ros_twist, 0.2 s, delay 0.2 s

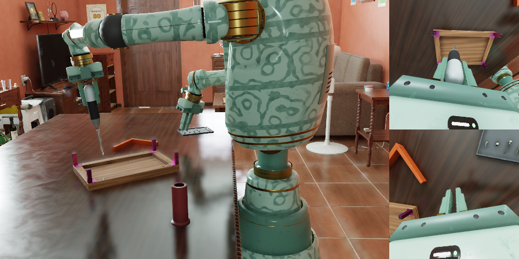R 416 -232 68, 32 4 -95, -42 -89 -18, 10. L 576 165 245, -13 -3 -99, -76 -64 12, 32. Base. Camera -227 1250 483, 36 -90 -26, -93 -37 -3

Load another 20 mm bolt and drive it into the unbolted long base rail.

right_twist: {linear: {x: 0.015, y: -0.208, z: -0.006}, angular: {x: 0.07, y: 0.45, z: -0.65}}
right_gripper: {position: 0.010}
left_twist: {linear: {x: 0.057, y: -0.009, z: -0.009}, angular: {x: -0.01, y: -0.23, z: -0.60}}
left_gripper: {position: 0.022}
cmd_vel: {linear: {x: 0.000, y: 0.000}, angular: {z: 0.00}}
